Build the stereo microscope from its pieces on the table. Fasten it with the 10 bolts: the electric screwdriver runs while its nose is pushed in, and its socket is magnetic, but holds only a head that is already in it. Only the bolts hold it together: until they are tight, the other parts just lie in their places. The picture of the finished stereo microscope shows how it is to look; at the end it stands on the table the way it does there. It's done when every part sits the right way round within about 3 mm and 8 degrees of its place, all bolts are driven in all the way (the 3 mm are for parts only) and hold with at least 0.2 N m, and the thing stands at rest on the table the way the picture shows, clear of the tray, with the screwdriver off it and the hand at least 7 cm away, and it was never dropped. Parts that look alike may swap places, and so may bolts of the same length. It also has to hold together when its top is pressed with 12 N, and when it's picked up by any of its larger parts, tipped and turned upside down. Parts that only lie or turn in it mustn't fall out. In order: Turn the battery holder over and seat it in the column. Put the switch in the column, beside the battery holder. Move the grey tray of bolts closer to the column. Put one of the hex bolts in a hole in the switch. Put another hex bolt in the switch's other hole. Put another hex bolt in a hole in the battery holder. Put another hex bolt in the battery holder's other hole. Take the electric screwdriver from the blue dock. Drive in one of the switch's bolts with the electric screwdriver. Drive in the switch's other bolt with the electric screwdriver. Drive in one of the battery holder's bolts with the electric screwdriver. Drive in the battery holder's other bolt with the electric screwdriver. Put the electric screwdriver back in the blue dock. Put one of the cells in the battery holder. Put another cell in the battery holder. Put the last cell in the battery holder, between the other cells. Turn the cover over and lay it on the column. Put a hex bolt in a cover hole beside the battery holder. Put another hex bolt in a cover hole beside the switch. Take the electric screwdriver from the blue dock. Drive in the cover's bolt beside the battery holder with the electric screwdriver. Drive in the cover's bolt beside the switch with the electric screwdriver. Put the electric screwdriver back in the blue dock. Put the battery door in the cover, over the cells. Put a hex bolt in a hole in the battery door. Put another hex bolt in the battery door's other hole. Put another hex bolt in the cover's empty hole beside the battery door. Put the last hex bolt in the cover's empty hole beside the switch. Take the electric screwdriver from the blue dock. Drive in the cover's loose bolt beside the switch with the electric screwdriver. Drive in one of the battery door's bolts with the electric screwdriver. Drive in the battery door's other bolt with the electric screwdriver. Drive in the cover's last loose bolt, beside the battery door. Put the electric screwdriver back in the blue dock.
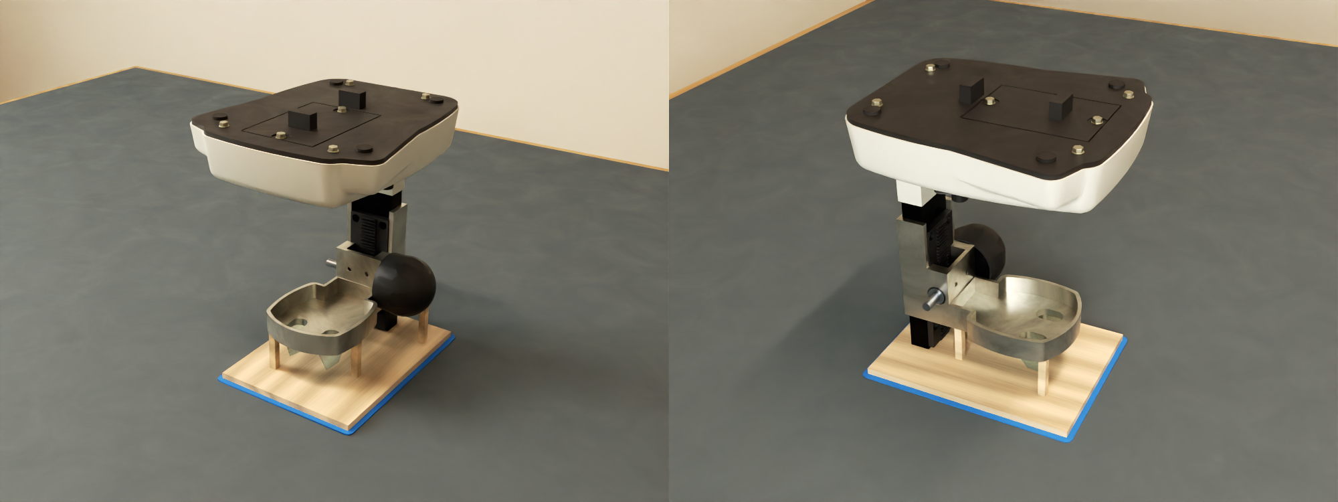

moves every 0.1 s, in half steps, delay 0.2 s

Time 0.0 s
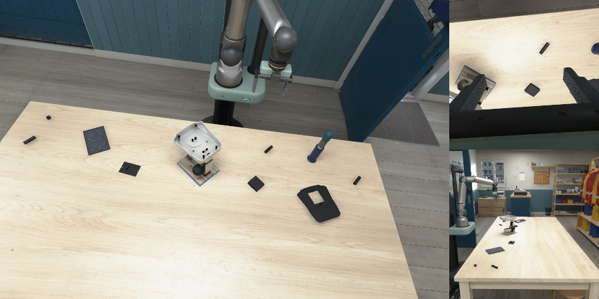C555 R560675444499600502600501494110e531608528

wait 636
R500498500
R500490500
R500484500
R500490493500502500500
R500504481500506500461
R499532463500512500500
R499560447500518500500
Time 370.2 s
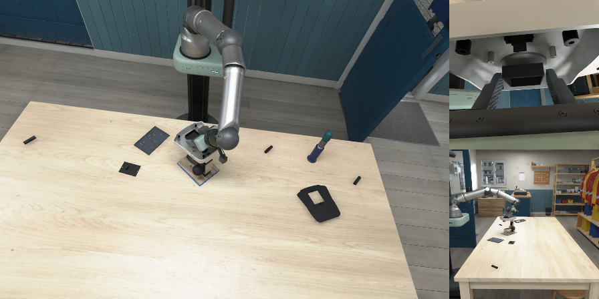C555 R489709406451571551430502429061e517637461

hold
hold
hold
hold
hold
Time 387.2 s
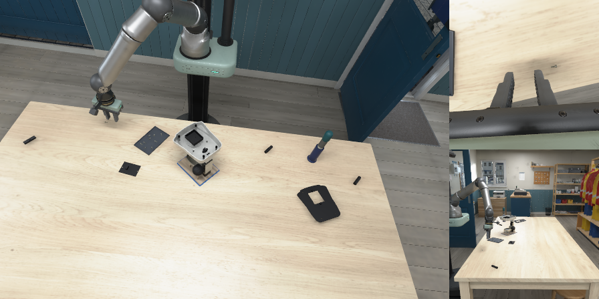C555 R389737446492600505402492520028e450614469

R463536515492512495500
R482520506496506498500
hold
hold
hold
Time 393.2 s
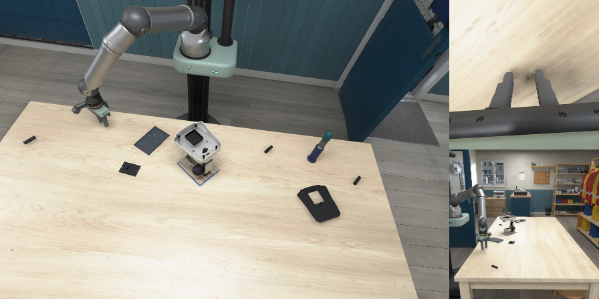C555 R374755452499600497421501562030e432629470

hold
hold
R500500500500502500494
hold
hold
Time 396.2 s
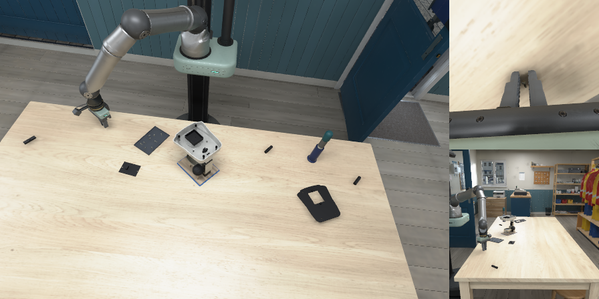C555 R374757452498600497422500563011e432631469

hold
hold
hold
hold
hold
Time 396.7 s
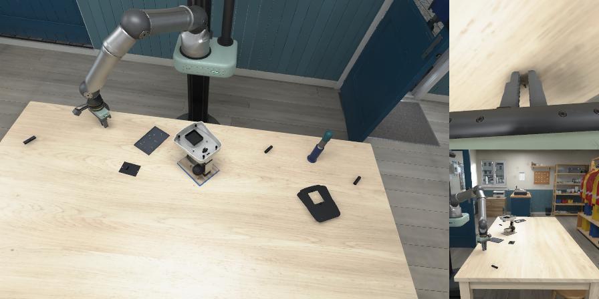C555 R374757452498600497422500563011e432631469

hold
hold
hold
hold
hold
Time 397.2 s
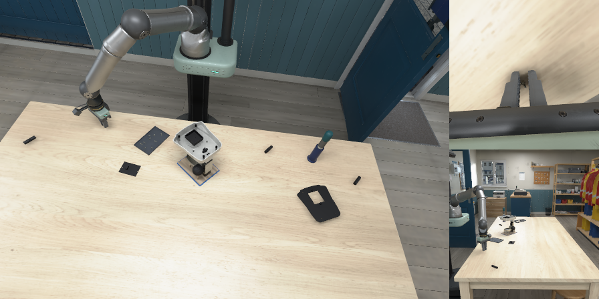C555 R374757452498600497422501563011e432631469

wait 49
R500504500498498501500
R502502499498486501500
R504500500500474500500
R503500498500468500500
R502500499500468500500
R500500500500480500500
R500502500
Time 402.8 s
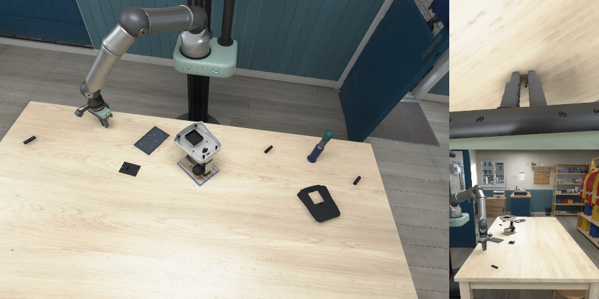C555 R375757452499600496411501546011e430629471

hold
R500502500500500500489
hold
hold
hold
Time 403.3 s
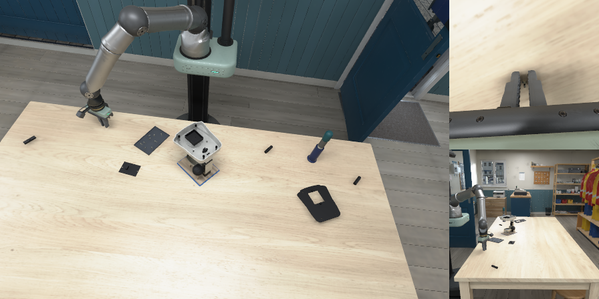C555 R375757452499600497409501541006e430629471

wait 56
R500500500
R500494500
R500486500
R505474497498496497500
R514462492496492493500
R534452482490484487500
R558446472484474481500
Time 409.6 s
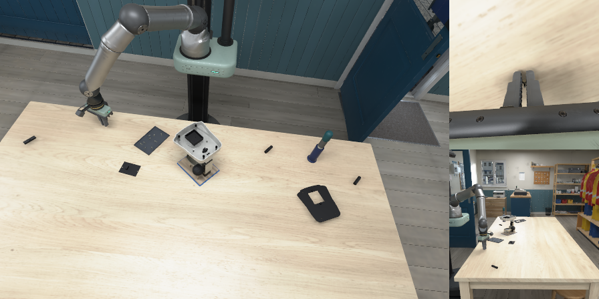C555 R375754452500600496408502540006e431627472

R575442465478466478500
R581442461474464476500
R585446459472466477500
R588448457472466477500
R588450457469466479500
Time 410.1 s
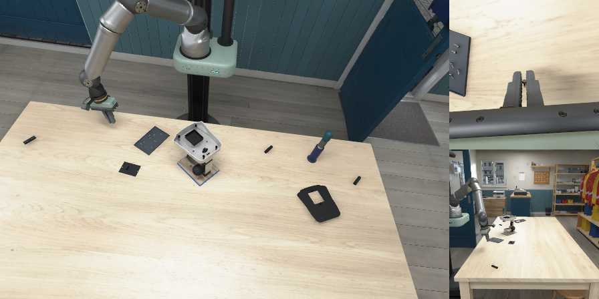C555 R392739444519596482403522514006e430612481

R586450456467466480500e481476539
R588450457465468481500
R591450457463470480500
R593448456459470482500
R590448456459472485500
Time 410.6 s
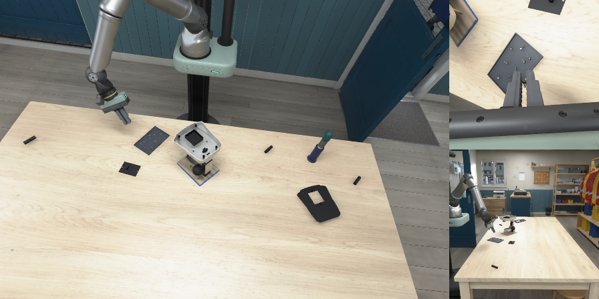C555 R418724432547581464412538471006e427603493

R590450456459474485500
R587452455459476485500
R588452457457478486500
R588452457453480488500
R591454457452482489500
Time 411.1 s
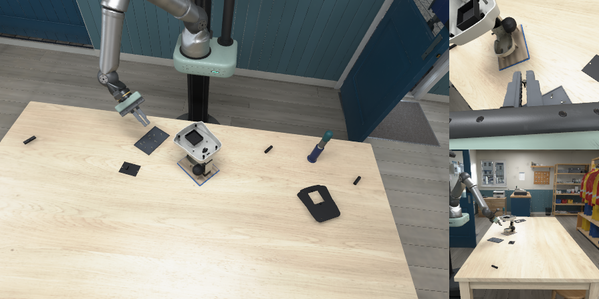C555 R441711421566559453428532439006e424603496

R591458457452484489500
R585466459454488490500
R578480463458490492500
R559498474468494493500
R533512485481496495500
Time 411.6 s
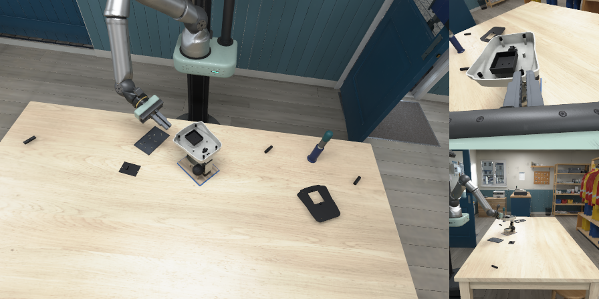C555 R465699410579529446442507419006e419609495

R513516495
R504514500
hold
R500504500
hold
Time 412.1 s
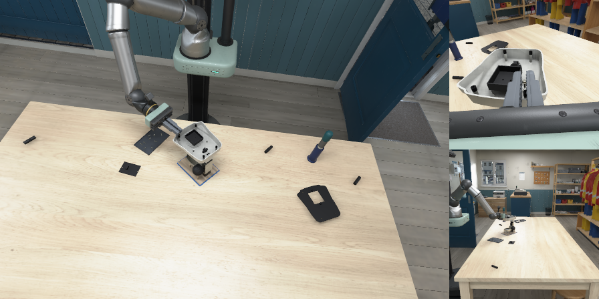C555 R474701406582517445445495417006e415618491

hold
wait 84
R498502501
R496506500
R496510500
R498510501
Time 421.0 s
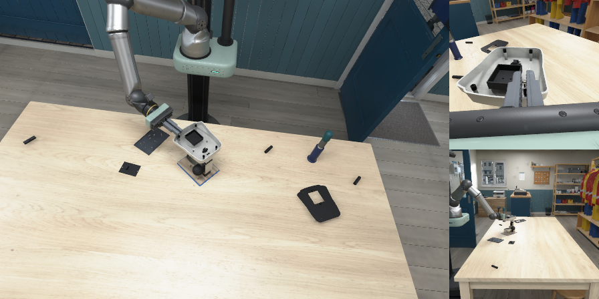C555 R474702406582517445445495417006e415618491

R500506500
R500504500
hold
hold
hold
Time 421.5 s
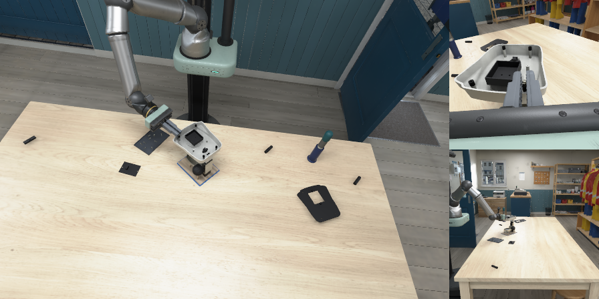C555 R473703406582517445445495417006e414620490

R502502499
hold
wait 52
R500502500500500500514
R500502500500500500509
hold
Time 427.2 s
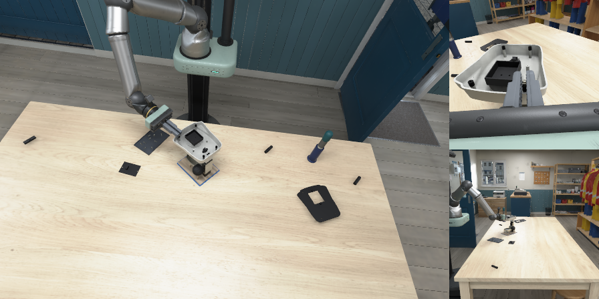C555 R474704406582517445445495417008e414620490

hold
hold
hold
R500500500500500500505
hold
hold
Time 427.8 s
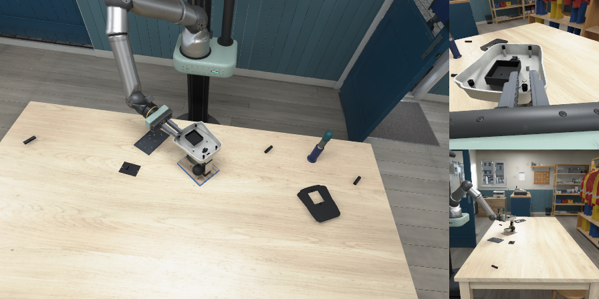C555 R474704406582517445445495417015e414620490

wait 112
R500498500502500503500
R500498500504500507500
R502500499514500520500
R502502499525500534500
R504502500534500545500
R503502501539500554500
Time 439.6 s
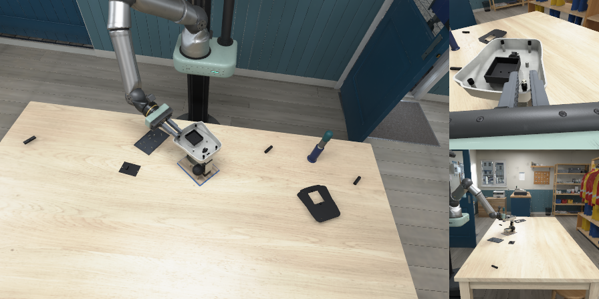C555 R474704406578535447445496416015e422611490

R502502499540500555500
R501500497540502555500
R501502497541502557500
R502502499540500555500
R500502500539500554500
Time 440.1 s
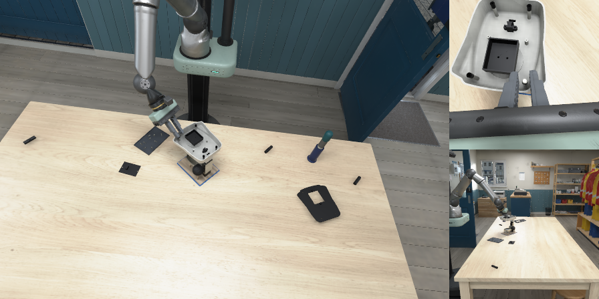C555 R474704405551579467446499416015e449593487

R497504499538502556500
R500504500531502549500
R500502500522502533500
R497502502514500520500
hold
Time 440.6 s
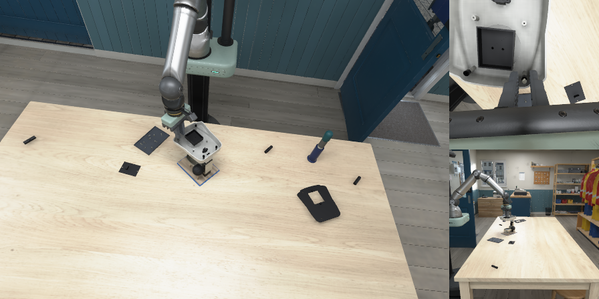C555 R475705405508600496445501416015e482593480

R500502500
hold
hold
hold
hold
hold
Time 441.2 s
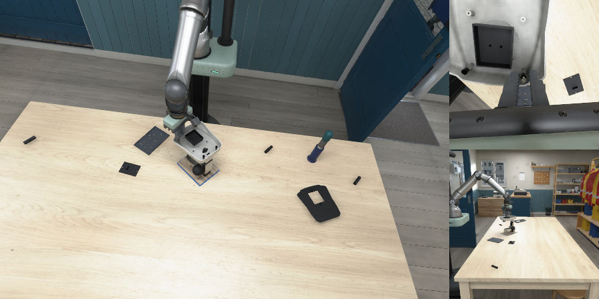C555 R474705405502600500445501416015e487596478

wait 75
R500500500500500500496
R502502499
hold
R503502501
R503504501
hold
hold
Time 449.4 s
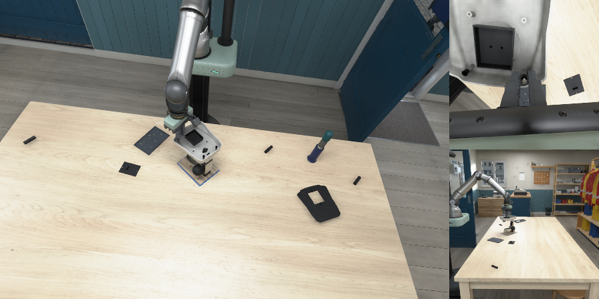C555 R475705405502600500445501416011e487596478

hold
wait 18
R502500499500500500489
hold
R500500500
hold
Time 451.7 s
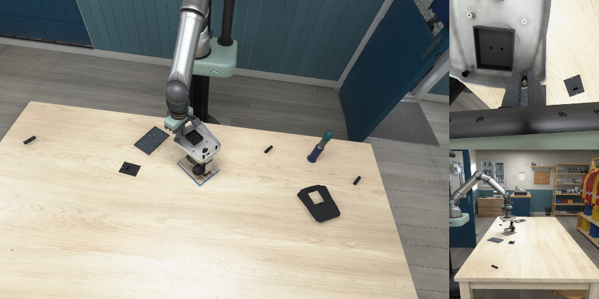C555 R475706405502600500445501416006e487596478

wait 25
R500498500
R500496500
R500488500
R500482500
R500476500500492500500
R500474500500480500500
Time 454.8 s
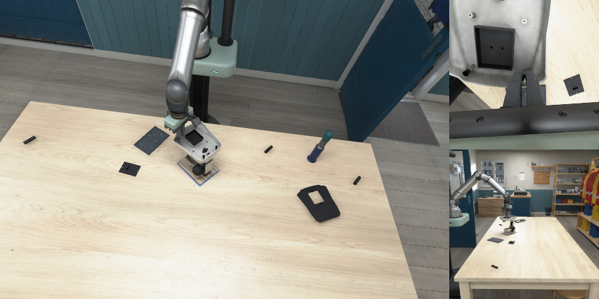C555 R475704405502600500445501416006e487595479

R502476499500460500500
R505480497500442500500
R509484495500432500500
R510488494500428500500
R512492493500426500500
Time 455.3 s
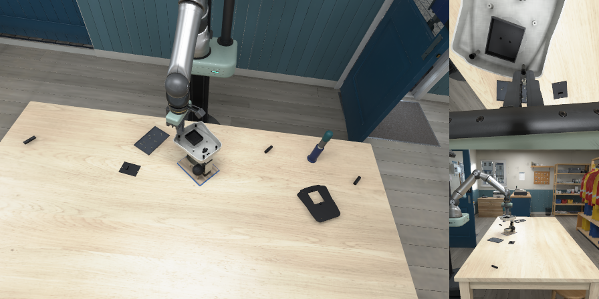C555 R476698405502600500472501404006e485593481

R514494492502426499500
R514496492502428499500
R515498491499430498500
R514498492499430498500
R515498491500430500500
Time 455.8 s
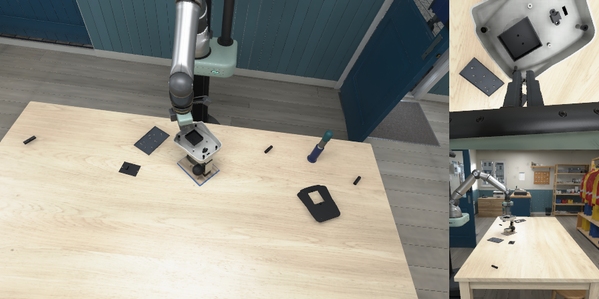C555 R479696403501600502547501412006e480593480

R515500491500430500500
R515502491500428500500
R514502492500428500500
R515504491500430500500
R514504489500430500500
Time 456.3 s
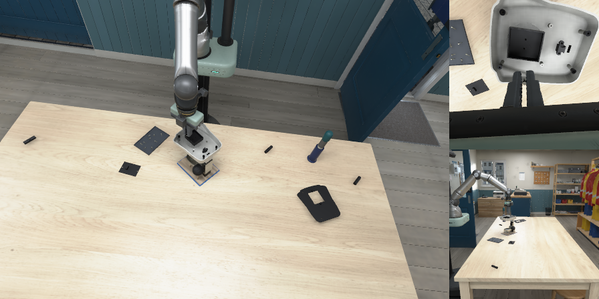C555 R483696400500600503592501461006e477595479

R514504489499430498500
R515504491499430498500
R516504493498428501500
R515506491498428501500e480512491
R514506492500430500500
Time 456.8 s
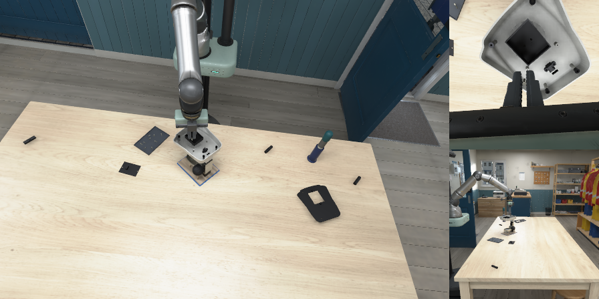C555 R487697397499600502596501528006e473598476

R512506493500430500500
R515506491500430500500
R515508491500430500500
R514510492500430500500
R512510493500430500500
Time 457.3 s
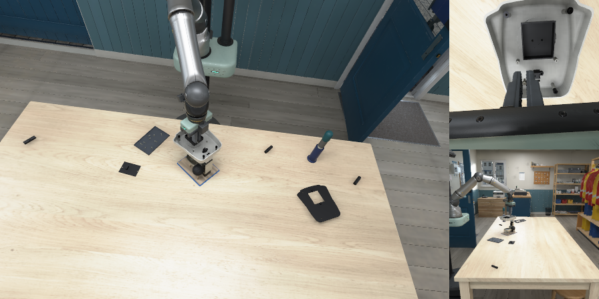C555 R491698395497600501562501578006e470601474

R511508491499430498500
R511512491499428498500
R512512493500428500500
R510514494500430500500
R507514496500430500500
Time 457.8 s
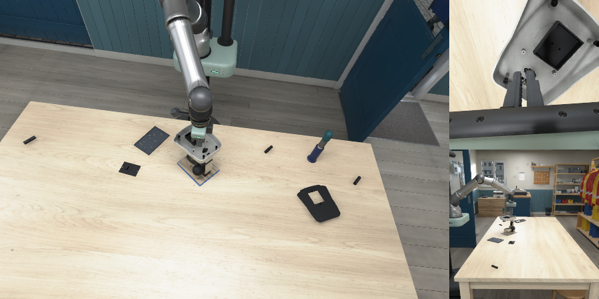C555 R494701392498600499498501600006e466606470

R505516497500432500500
R505516497500438500500
R503520498500456500500
R502520499499474498500
R500516500499486498500
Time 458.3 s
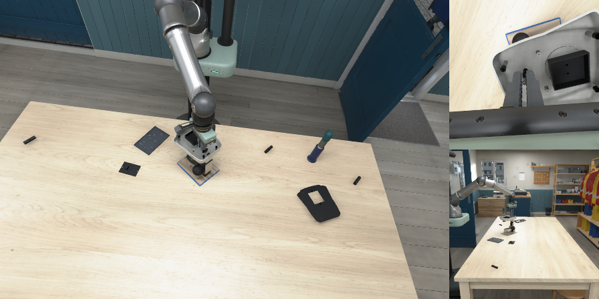C555 R496705391498600499438500578006e463611467

R500510500
hold
R500502500
hold
hold
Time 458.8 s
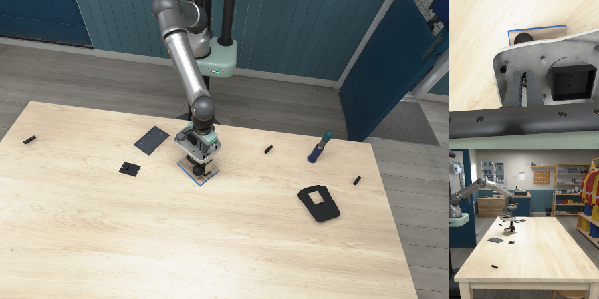C555 R497709390499600498428501570006e461613466

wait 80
R500502500
hold
R499506503503500501500
R498508504
R499506503502500499500
R498504501
